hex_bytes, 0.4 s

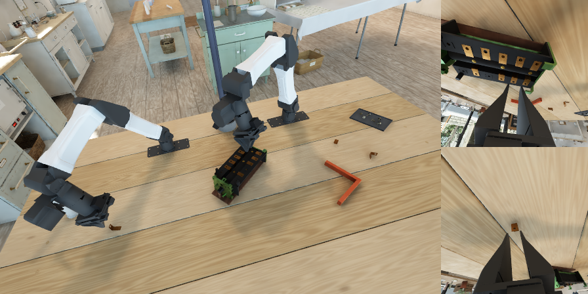R -464 631 321, 31 95 0, 0 0 100, 22. L 40 568 557, 34 89 -30, 63 3 78, 21. Camera 682, -8 70 71, 99 11 0

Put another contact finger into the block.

7FD8099217ED8017F4B45800800800800800800B6E
